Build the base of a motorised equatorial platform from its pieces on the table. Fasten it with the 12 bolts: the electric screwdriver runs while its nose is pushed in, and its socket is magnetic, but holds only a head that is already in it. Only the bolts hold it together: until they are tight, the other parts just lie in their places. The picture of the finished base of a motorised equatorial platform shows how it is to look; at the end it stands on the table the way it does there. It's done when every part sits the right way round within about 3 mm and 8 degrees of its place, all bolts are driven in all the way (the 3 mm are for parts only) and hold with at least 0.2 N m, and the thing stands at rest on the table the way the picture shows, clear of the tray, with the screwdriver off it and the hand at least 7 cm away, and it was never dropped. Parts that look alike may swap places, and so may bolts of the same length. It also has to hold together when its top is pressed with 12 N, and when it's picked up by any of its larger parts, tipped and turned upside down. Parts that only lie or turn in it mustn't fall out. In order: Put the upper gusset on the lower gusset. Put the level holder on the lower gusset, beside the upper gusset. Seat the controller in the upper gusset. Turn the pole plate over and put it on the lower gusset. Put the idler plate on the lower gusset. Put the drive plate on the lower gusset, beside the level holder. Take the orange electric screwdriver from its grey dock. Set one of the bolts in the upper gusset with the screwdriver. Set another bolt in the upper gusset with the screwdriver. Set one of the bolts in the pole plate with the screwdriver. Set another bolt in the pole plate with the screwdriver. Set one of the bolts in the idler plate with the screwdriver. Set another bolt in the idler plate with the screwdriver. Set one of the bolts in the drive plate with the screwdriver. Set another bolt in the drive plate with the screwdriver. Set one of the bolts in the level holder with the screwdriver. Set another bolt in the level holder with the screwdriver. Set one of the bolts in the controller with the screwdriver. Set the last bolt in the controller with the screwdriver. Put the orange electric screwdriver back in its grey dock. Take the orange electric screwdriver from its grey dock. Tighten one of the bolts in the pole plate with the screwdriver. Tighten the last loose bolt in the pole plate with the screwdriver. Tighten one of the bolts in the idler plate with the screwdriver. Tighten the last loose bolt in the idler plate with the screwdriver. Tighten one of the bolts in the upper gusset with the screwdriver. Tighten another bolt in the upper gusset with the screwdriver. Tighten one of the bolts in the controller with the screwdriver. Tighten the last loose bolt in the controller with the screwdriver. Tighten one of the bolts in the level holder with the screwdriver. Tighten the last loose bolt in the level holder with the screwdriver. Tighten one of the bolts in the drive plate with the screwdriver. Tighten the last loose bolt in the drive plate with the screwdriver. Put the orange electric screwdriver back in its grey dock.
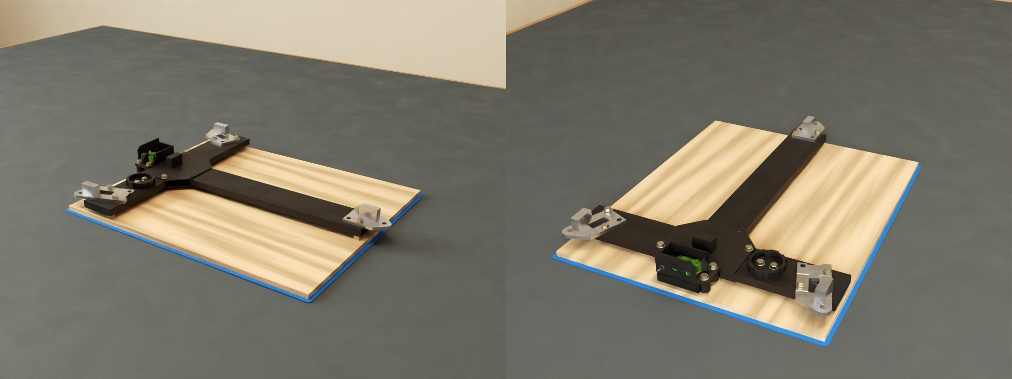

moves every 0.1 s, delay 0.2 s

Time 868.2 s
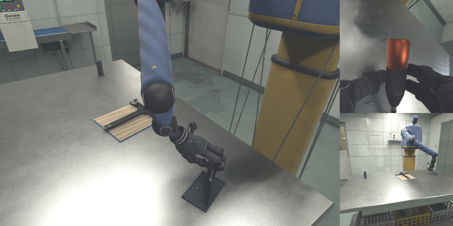C533 R538645394565575512570447453027t500474676i515523678m485523677e484518477

R496494511
R497496508
R499498505
hold
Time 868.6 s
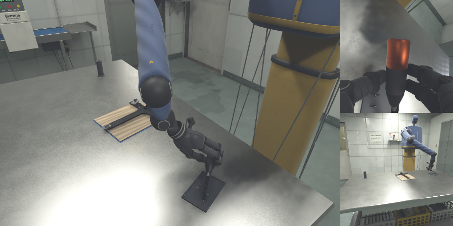C533 R537643399565575512570447453027t500474676i515523678m485523677e481516481

hold
R501498500
hold
hold
hold
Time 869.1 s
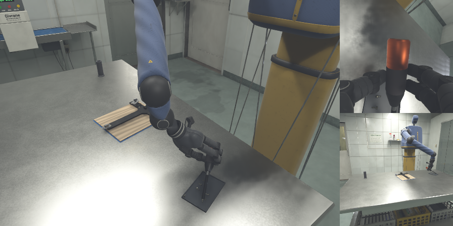C533 R536643399565575512570447453027t500474676i515523678m485523677e480516482

hold
Ri500485494
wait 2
Ri500485495
hold
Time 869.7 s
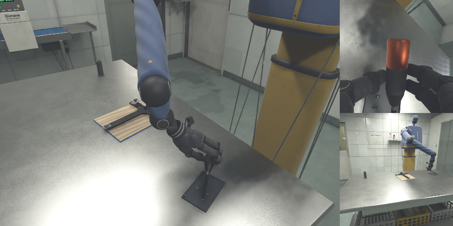C533 R536643399565575512570446453027t500474676i515523678m485523677e480516482

hold
hold
hold
hold
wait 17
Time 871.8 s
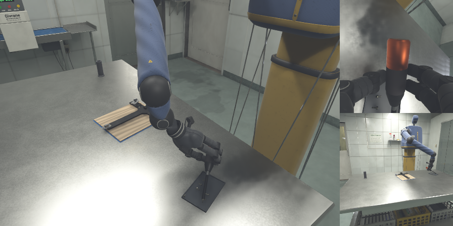C533 R536643399565575512570446453027t500474676i515523678m485523677e480516482

hold
hold
hold
hold
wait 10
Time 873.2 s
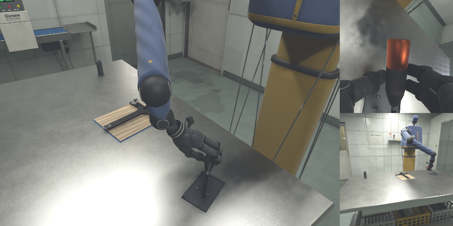C533 R536643399565575512570446453027t500474676i515523678m485523677e480516482

hold
hold
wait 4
R501496500
R501493500
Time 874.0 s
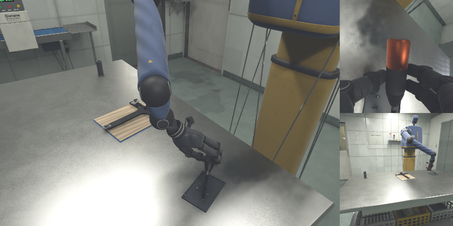C533 R536643399565575512570446453027t500474676i515523678m485523677e480516482

R500488500
R500483501
R500478503500502500500
R499475507500505501500
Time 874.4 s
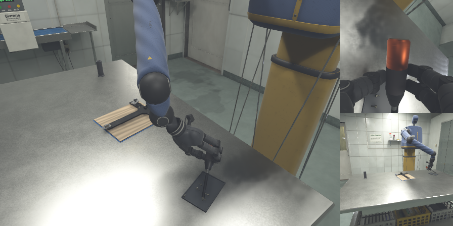C533 R536639400565575512570447453027t500474676i515523678m485523677e479514484

R496476513501509502500
R493480519501513503500e480495544
R490484524501517503500
R486487528501521503500
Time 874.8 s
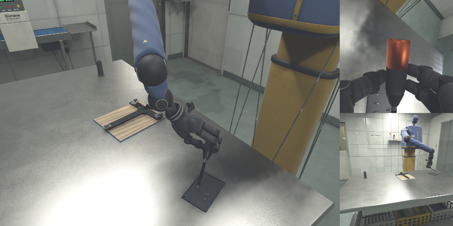C533 R534630405563577504566450444027t500474676i515523678m485523677e471511499

R484491530500523502500
R484493529499523501500
R485493529499524500500e495507573
R485492529499524499500
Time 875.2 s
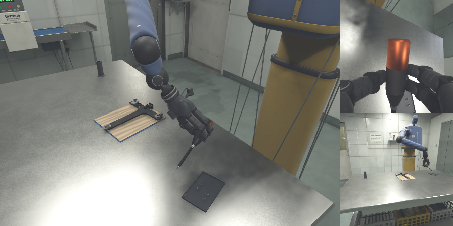C533 R527626417558580484546452425027t500474676i515523678m485523677e465514530

R485492529499524498500
R486492529498523497500
R486492529497523495500
R486493529496523494500e514502569
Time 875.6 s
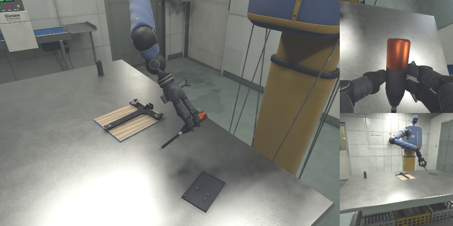C533 R520624427551579466519451415027t500474676i515523678m485523677e465515554

R486494530496522493500
R486493530495522491500
R486493529494521490500
R486493529494520490500
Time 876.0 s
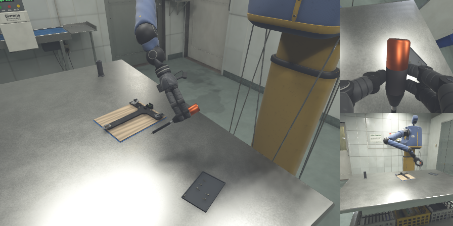C533 R512621442542571444480447418027t500474676i515523678m485523677e473516591

R486493530494520489500
R485493530493520487500e524491549
R485493529492519486500
R485493528492517486500
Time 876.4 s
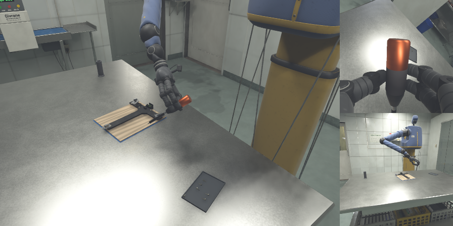C533 R506618453534561429452446431027t500474676i515523678m485523677e481515609

R485493529491516485500
R485493529491516483500
R485493529490515483500
R485493529490513483500
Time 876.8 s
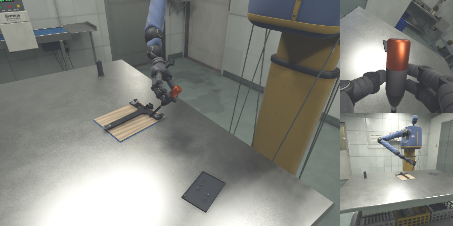C533 R499615465526545414425454453027t500474676i515523678m485523677e491512626

R486492530490512482500
R486491528489512481500
R486494528489510481500e512504510
R487497526489508482500
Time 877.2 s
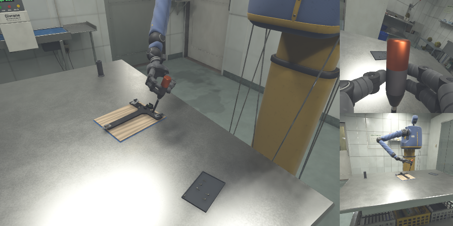C533 R490611479517523404406475477027t500474676i515523678m485523677e501510638

R490502521490507485500
R493508516492505489500
R496511510494504493500
R498512504497502496500
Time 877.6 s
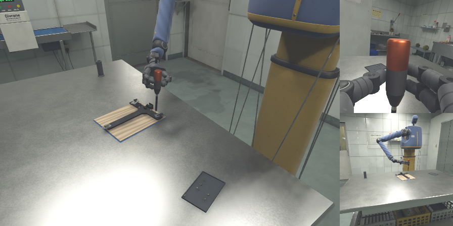C533 R485612489511506401401496489027t500474676i515523678m485523677e505514640

R501511501499501498500
R501507500
R501504499
hold
